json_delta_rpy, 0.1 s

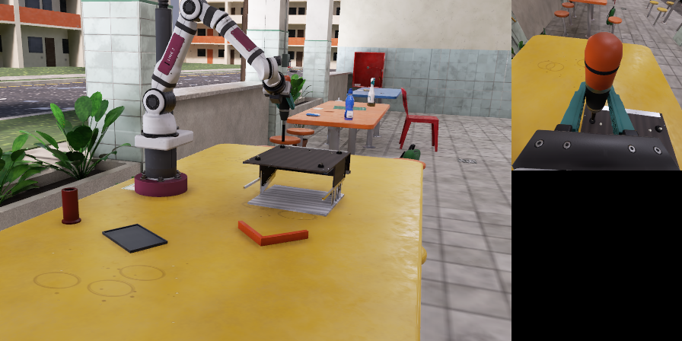R 351 213 1039, 1 86 -50, 100 -1 1, 34. Camera 773 -1317 1193, -31 92 -23, 94 33 3

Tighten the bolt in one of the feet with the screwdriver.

{"arm": {"position": {"x": 0.3, "y": -0.7, "z": -2.1}, "grip": 0.02}}
